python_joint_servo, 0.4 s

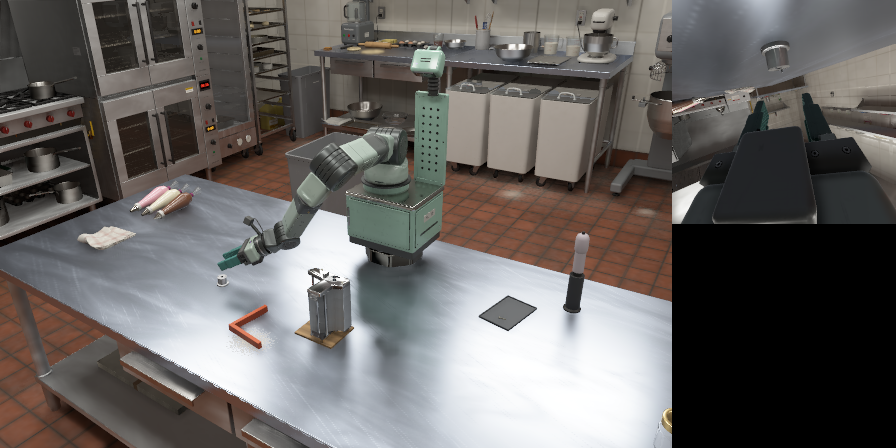R joints -13 77 -39 117 -147 44 42, 451 -345 83, 48 -78 -41, 86 51 3, 50. Camera 1507 891 947, -72 -54 -43, -59 81 -4
arm.servo_j([-0.224, 1.349, -0.677, 2.042, -2.567, 0.772, 0.741])
arm.gripper.move(0.050)

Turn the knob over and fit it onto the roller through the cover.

arm.servo_j([-0.207, 1.353, -0.678, 2.045, -2.626, 0.796, 0.737])
